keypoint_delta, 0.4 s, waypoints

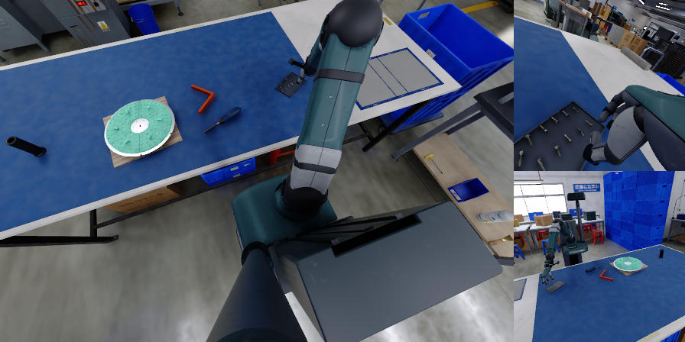R 219 635 748, -21 96 18, 50 -5 86, 10, tips 17 30 106, 17 65 108, 6 43 74. Base. Camera 676, 0 93 36, 100 0 0

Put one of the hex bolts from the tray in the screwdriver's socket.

R502512499503501506497501494t500505497i502487495m500500497 B500500500
